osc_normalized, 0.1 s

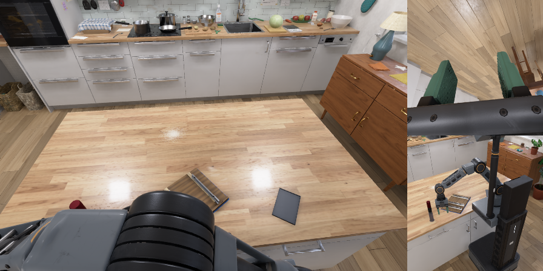R 93 520 297, -25 8 -97, -31 -95 0, 56. Base. Camera 23 161 829, 73 -5 -68, -7 -100 0

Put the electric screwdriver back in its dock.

[-0.014, 0.044, 0.003, 0.000, 0.000, 0.000, -0.20, 0.000, 0.000, 0.000]
